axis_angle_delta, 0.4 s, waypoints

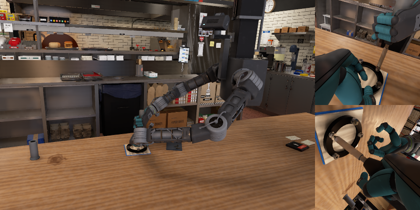R 657 95 148, 97 -3 -25, -7 93 -36, 0, tips 38 64 103, 20 36 71, 5 37 70, -9 34 66. L 576 197 58, -45 -55 -71, -77 63 0, 6, tips 18 -32 107, 18 -62 107, 6 -44 74, -10 -40 66. Base. Camera 564 1396 623, -5 -96 -27, -100 4 3

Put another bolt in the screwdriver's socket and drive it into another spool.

right position: 0.1 0.1 0.5; rotation: -0.55 0.67 0.50 0.4; thumb: -0.4 1.0 -0.7; index: 0.2 0.9 -1.7; middle: 0.2 0.6 -2.0; ring: 0.0 0.8 -2.0
left position: 0.1 0.0 0.0; gripper: 0.5; thumb: 0.0 0.0 0.0; index: 0.0 0.0 0.0; middle: 0.0 0.0 0.0; ring: 0.0 0.0 0.0
base: 0.0 0.0 0.0
